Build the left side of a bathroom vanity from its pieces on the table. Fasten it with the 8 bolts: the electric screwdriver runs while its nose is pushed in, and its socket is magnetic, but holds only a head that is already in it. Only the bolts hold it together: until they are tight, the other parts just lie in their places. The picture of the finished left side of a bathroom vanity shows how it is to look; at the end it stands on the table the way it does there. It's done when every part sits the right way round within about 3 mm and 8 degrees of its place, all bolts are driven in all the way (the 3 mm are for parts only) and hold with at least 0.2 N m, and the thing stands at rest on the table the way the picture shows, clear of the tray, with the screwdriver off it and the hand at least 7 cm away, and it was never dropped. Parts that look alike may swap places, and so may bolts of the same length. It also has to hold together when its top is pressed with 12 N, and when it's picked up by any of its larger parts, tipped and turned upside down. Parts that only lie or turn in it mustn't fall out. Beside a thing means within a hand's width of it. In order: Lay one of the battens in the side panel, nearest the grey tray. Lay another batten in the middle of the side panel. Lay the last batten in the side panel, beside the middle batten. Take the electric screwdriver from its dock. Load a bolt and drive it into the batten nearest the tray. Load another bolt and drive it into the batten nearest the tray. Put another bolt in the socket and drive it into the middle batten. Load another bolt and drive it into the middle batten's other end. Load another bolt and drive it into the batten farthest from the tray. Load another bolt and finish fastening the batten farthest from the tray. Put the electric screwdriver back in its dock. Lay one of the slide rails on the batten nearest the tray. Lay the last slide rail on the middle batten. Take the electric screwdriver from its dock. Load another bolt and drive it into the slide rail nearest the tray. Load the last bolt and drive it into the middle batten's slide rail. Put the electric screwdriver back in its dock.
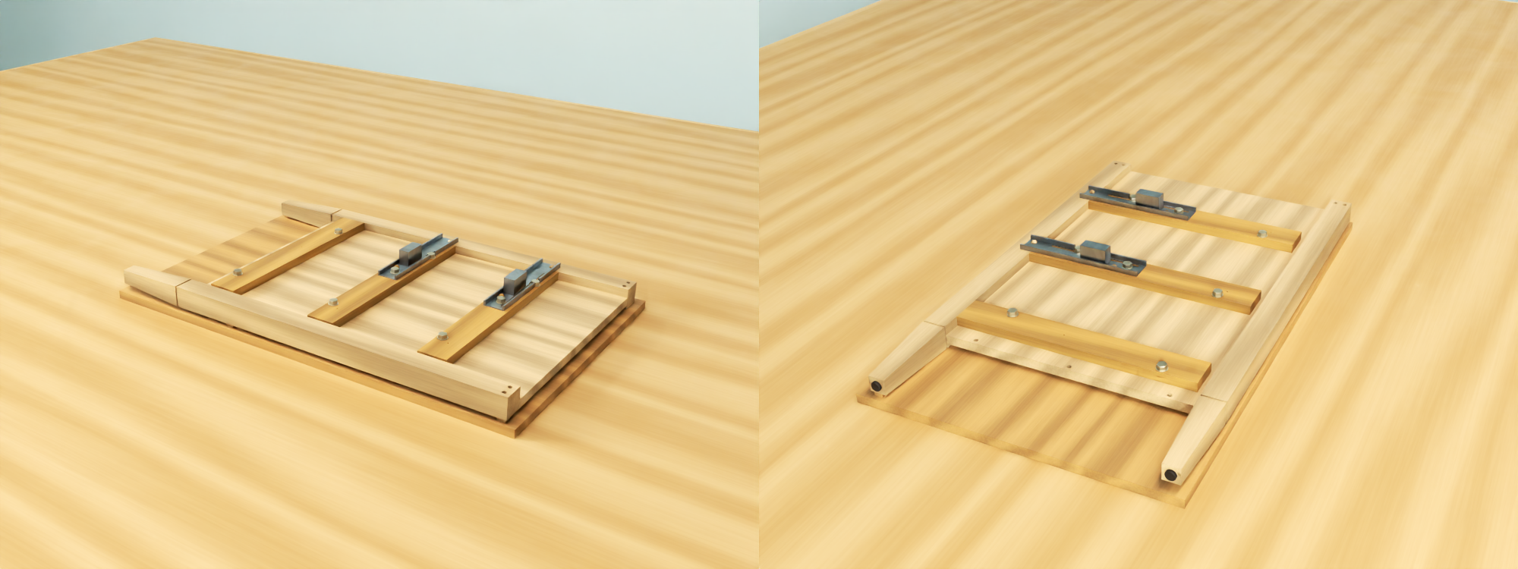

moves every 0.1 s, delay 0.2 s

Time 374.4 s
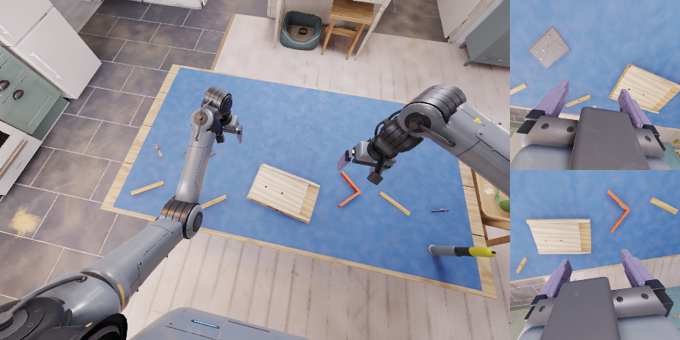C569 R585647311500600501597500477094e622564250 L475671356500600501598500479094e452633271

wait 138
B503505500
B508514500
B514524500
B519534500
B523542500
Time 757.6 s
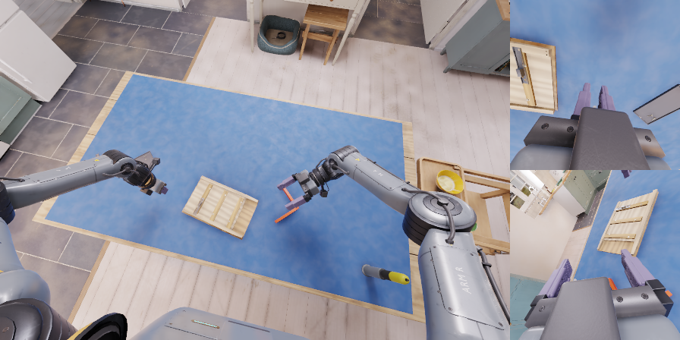C568 R523684296417538458479547585094e593601265 L392714311500600500408500540019e367590268

B507568500
B507567500
B506564500
B506560500
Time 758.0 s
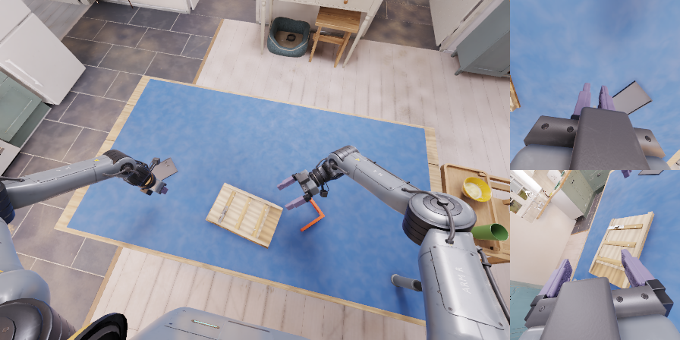C567 R523683297417538459479548586094e592600265 L391713312500600500408500540019e367589270

B506556500
B505551500
B504545500
B504539500
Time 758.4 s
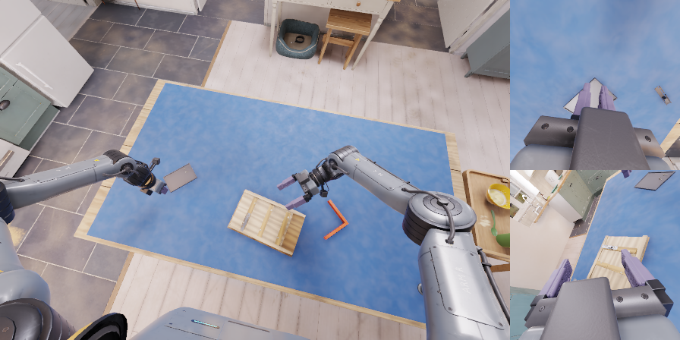C569 R520685293417538459479547586094e589602261 L389715309500600500409500540019e363591266

B503531500
B502523501
B502515501
B501507500
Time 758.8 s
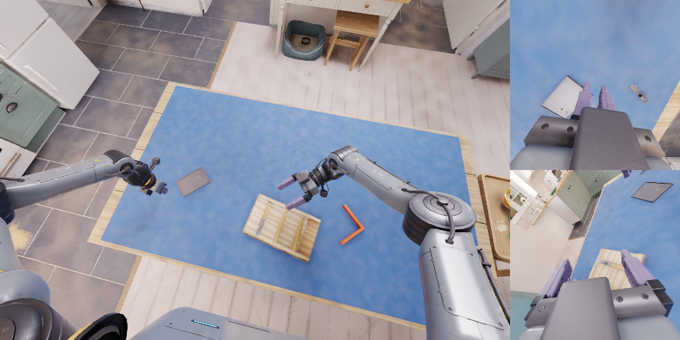C569 R526684295417538459480547586094e594601263 L395714311500600500409500541019e368590269

hold
hold
hold
hold
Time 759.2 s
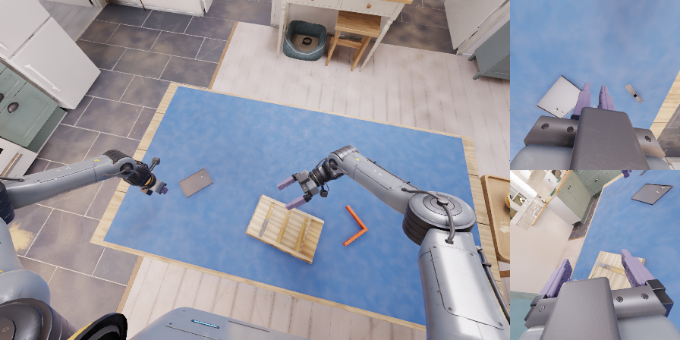C569 R527684290417538459479548585094e593601260 L396714305500600500408500540019e368590263

hold
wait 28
L500500500500500500508
L498500502500502500500
L494499506500506500527
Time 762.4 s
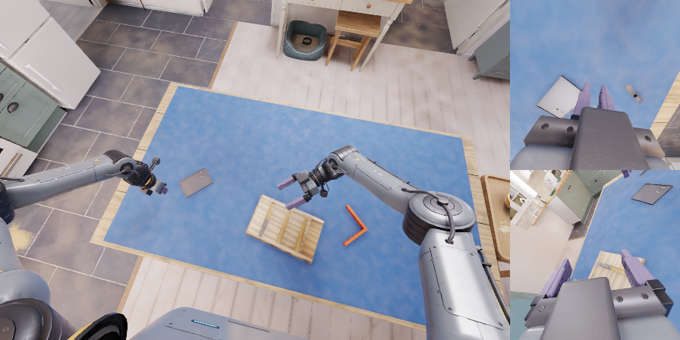C569 R527684290417538459479548585094e594601260 L396714305500600500408500540019e368590263

L487499513500511500500
L479499520500517500540
L475499524500521500536
L474499525500522500540
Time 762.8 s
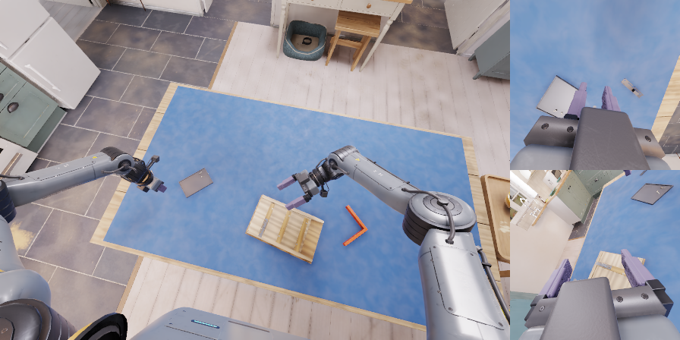C569 R527684290417538459479548585094e594601260 L392714309500600500414500551039e368590264

L474499525500522500526
L474498525500522500520
L478498520500518500500
L485499514500512500500
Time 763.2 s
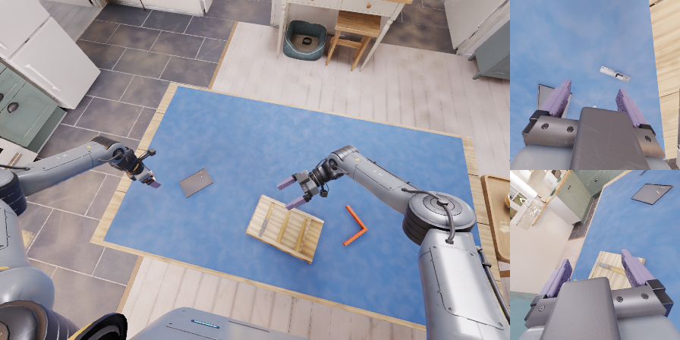C569 R527684290417538459479548585094e594601260 L380713320500600500436500577093e372590268

L492500507500506500500
hold
hold
hold
